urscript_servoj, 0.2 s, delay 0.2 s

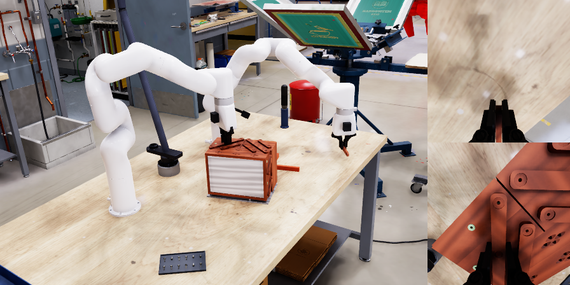R joints 26 -7 26 125 4 61 -12, 320 17 221, 0 0 -100, 88 -47 0, 16. L joints -16 33 -5 101 3 46 -76, 605 533 59, 0 0 -100, 80 60 0, 8. Camera 1299 -1315 907, -57 73 -39, 80 59 -7
servoj([0.4531, -0.1226, 0.4589, 2.1832, 0.0613, 1.0687, -0.2075]) # right
rq_move(208) # right
servoj([-0.2806, 0.5740, -0.0866, 1.7613, 0.0597, 0.8059, -1.3178]) # left
rq_move(233) # left

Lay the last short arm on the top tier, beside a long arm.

rq_move(164) # right
servoj([-0.2742, 0.5654, -0.0816, 1.7460, 0.0743, 0.8710, -1.2896]) # left
rq_move(255) # left
